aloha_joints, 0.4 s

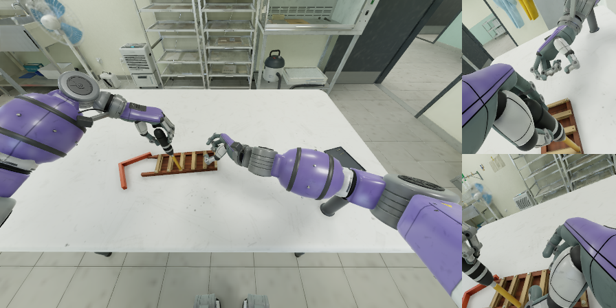R joints 76 33 -79 103 12 -26 120, 519 91 901, 2 88 -48, 100 -2 0, 29, tips 16 17 107, 16 78 107, 6 43 74, -10 40 66. L joints 73 50 -35 86 99 -78 -49, 525 221 949, -2 -16 -99, -33 93 -14, 22, tips 15 -25 124, 24 -62 125, 6 -61 126, -10 -43 56. Torso joints 430. Base. Head 0 50. Camera 164 0 1307, 64 0 -77, 0 -100 0
[1.266, 0.881, -0.616, 1.509, 1.726, -1.363, -0.853, 0.23, 0.015, -0.025, 0.124, 0.024, -0.062, 0.125, 0.006, -0.061, 0.126, -0.010, -0.043, 0.056, 1.332, 0.580, -1.381, 1.796, 0.204, -0.462, 2.100, 0.30, 0.016, 0.017, 0.107, 0.016, 0.078, 0.107, 0.006, 0.043, 0.074, -0.010, 0.040, 0.066, 0.430, 0.000, 0.000, 0.000, 0.000, 0.873]

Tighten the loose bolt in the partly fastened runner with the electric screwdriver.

[1.311, 0.860, -0.676, 1.605, 1.597, -1.358, -0.736, 0.07, 0.017, -0.047, 0.118, 0.022, -0.053, 0.122, 0.006, -0.051, 0.121, -0.010, -0.043, 0.056, 1.333, 0.581, -1.381, 1.797, 0.204, -0.463, 2.100, 0.30, 0.016, 0.016, 0.107, 0.016, 0.077, 0.108, 0.006, 0.044, 0.074, -0.010, 0.040, 0.066, 0.430, 0.000, 0.000, 0.000, 0.000, 0.872]
